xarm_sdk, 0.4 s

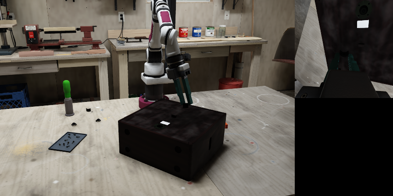R 481 -15 206, 21 23 -95, -82 -49 -30, 23. Camera 1333 -389 553, -91 24 -34, 26 97 0
arm.set_servo_cartesian([481.0, -15.3, 206.1, -162.6, 5.2, -57.6])
arm.set_gripper_position(246)

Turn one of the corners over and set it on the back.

arm.set_servo_cartesian([489.7, 89.7, 193.6, -169.0, 19.7, -78.2])
arm.set_gripper_position(1)
